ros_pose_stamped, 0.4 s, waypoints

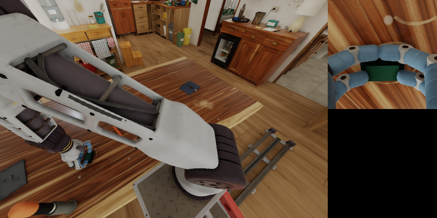R 654 395 771, 0 0 -100, 88 -48 0, 0, tips 18 -9 130, 18 3 130, -18 26 130, -18 -26 130. Base. Head -34 50. Camera 273 147 1383, 53 -36 -77, -56 -83 0
pose: {position: {x: 0.6537, y: 0.3948, z: 0.7708}, orientation: {x: -0.859, y: -0.512, z: 0.001, w: 0.000}}
gripper: {position: 0.0000}
thumb: {thumb_x: 0.0185, thumb_y: -0.0092, thumb_z: 0.1299}
index: {index_x: 0.0184, index_y: 0.0031, index_z: 0.1297}
middle: {middle_x: -0.0184, middle_y: 0.0260, middle_z: 0.1300}
ring: {ring_x: -0.0184, ring_y: -0.0264, ring_z: 0.1302}
base: {forward: 0.0000, left: 0.0000, turn_left: 0.000}
head: {pan: -0.595, tilt: 0.873}

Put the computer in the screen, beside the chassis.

pose: {position: {x: 0.6538, y: 0.3949, z: 0.7739}, orientation: {x: -0.859, y: -0.511, z: 0.000, w: 0.000}}
thumb: {thumb_x: 0.0185, thumb_y: -0.0052, thumb_z: 0.1279}
index: {index_x: 0.0184, index_y: -0.0029, index_z: 0.1267}
middle: {middle_x: -0.0184, middle_y: 0.0190, middle_z: 0.1280}
ring: {ring_x: -0.0184, ring_y: -0.0194, ring_z: 0.1282}
